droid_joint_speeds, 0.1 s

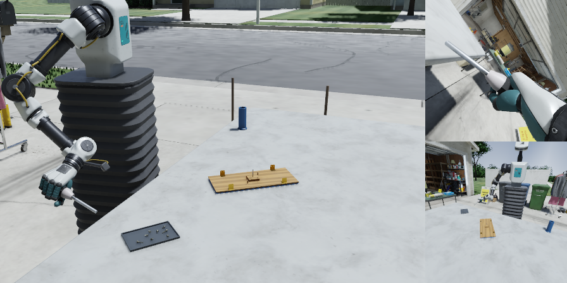R joints -49 33 94 -32 -82 118, 20 -577 34, -29 -43 -85, 7 -90 43, 0, tips 36 63 103, 20 36 70, 6 34 70, -9 31 65, -21 30 63. Torso joints 430. Base. Camera 773 -1620 692, -20 91 -35, 98 21 -1

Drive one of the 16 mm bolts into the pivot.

[0.00, 0.00, 0.01, -0.01, -0.01, 0.00, 1.00, 0.000, 0.000, 0.000, 0.000, 0.000, 0.000, 0.000, 0.000, 0.000, 0.000, 0.000, 0.000, 0.000, 0.000, 0.000, 0.000, -0.039, -0.184, 0.33]
